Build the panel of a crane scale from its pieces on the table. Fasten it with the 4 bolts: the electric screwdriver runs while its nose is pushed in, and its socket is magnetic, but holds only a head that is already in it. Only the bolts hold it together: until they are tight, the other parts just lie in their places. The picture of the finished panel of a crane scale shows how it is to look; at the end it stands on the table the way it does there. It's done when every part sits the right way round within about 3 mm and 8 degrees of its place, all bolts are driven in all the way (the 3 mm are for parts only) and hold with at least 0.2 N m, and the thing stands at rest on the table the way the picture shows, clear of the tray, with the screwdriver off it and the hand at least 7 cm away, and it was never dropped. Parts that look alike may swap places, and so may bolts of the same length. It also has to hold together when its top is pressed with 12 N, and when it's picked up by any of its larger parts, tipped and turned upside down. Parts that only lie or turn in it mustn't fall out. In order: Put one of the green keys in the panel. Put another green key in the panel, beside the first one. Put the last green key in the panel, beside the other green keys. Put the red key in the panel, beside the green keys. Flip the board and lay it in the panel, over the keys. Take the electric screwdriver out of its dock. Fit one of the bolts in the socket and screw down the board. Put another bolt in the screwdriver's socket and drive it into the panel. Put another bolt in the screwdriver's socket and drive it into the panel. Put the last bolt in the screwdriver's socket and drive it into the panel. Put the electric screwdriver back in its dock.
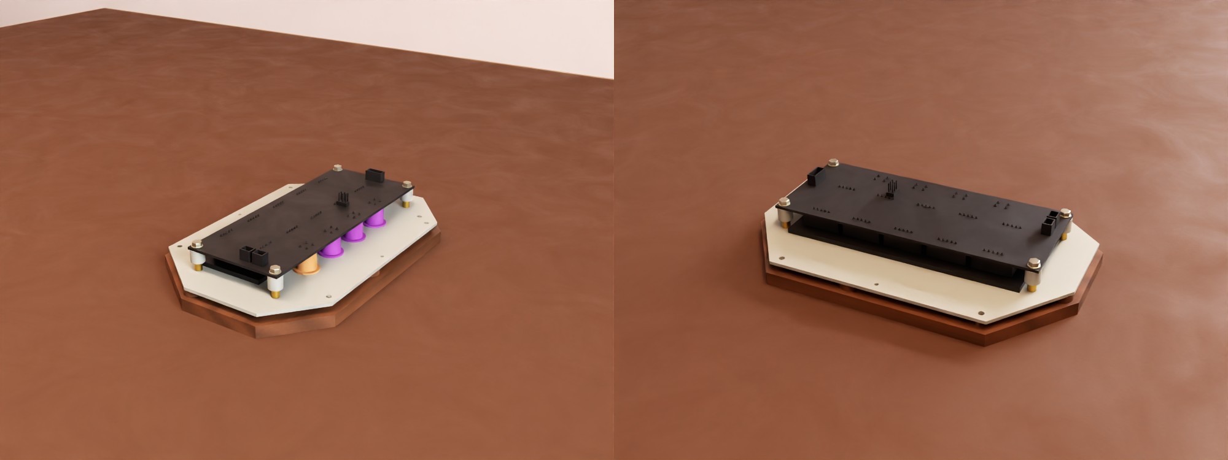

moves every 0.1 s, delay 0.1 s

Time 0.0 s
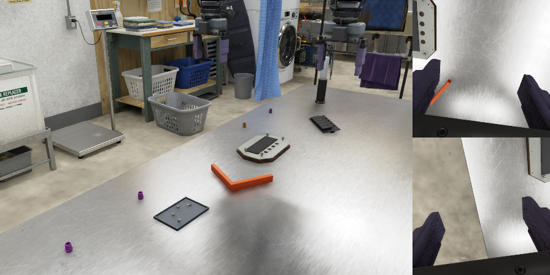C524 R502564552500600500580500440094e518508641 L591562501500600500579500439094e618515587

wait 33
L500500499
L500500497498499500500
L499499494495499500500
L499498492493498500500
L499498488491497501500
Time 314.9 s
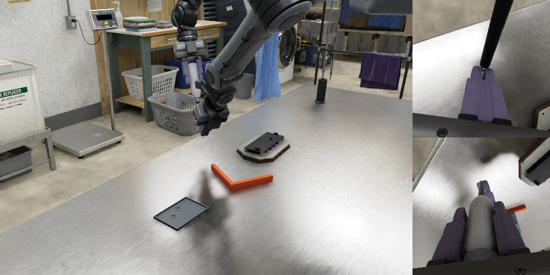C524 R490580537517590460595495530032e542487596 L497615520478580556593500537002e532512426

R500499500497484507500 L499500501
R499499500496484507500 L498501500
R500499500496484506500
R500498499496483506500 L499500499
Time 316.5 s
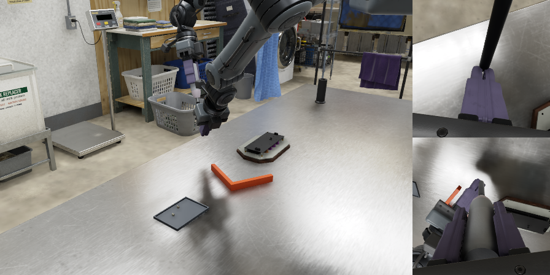C524 R490580537517590461536532588032e541481594 L497615520478580556593500537002e532512426

hold
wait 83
L499500501500500500514
L499500501500500500507
hold
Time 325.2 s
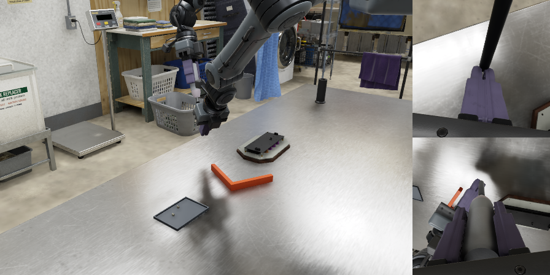C524 R490580537517590461539531587032e542481594 L497615521478580556593500537002e532512426

hold
hold
hold
R500497501 L500502499500499500500
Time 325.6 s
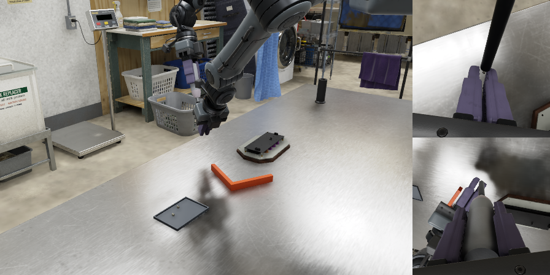C524 R490580537517590460539531587032e541481594 L497615521478580556593500537008e532512426

R501487503501500499500 L501509494500495497500
R505476504503501499500 L502516488501490493500
R519476496505501498500e504475509 L500516480502483487500
R533482485506501498500 L498512474503477483500
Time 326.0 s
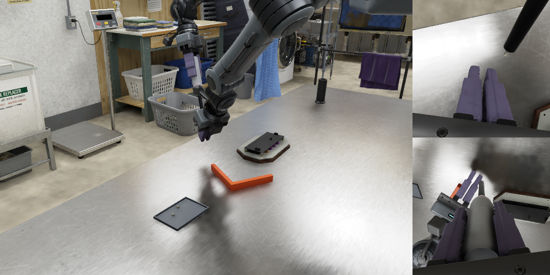C524 R496572536518592465540525588032e543474597 L497621514479582553583486555008e534515424

R539490477506501498500 L496508469503473481500
R540496474506502498500 L495505467502472481500
R540501473506502498500 L493500466502472482500
R540504473505501498500e497498490 L492498466502472483500
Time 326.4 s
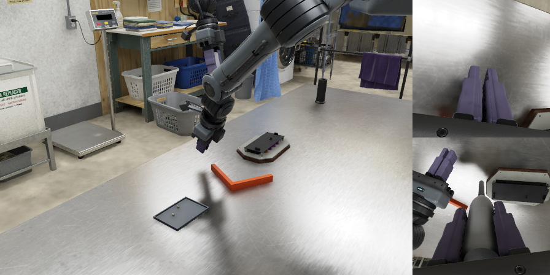C524 R514571525519595474543516589032e543470597 L495622500481586548545464582008e539517416

R541509473505501498500 L492497466502472483500
R540513474505501498500 L491497466502471483500
R536519477505501498500 L492497465502471483500
R530522481505502498500 L492496464502471484500
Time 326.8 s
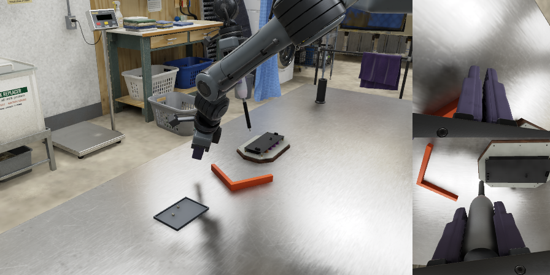C524 R530578515521596481545508589032e541473590 L491621484483589543496456590008e543515409

R520523488504501499500 L491495464501470485500
R511520495503501499500 L490495464501470485500
R504511499e499504492 L490495465501470485500
R500503499500500500500 L490496465501470486500
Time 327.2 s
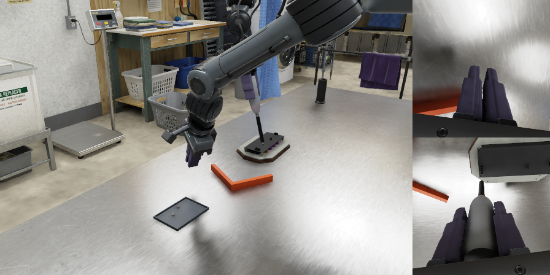C524 R535585512522596484546504588032e540479584 L488618468485592537447461575008e547514403

R499500499 L490496467501470487500
L491498466501469487500e503499490
L492497466501469487500
L492497466501469487500
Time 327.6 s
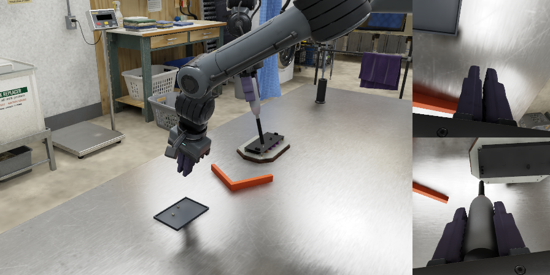C524 R535585512522596484546504589032e540480584 L484617453487594532412474540008e549513400

L491498468500469488500
L493502469500469489500
L493503471500469489500
L492505472500468490500
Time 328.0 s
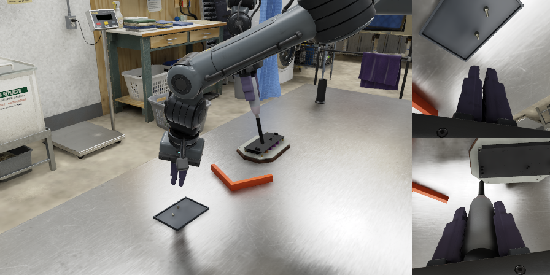C524 R535585512522596484546504589032e540479584 L481618439489596527401490493008e549513399

L492509478499469491500
L495514484499473492500
L497516492500481494500
L499517496500489497500
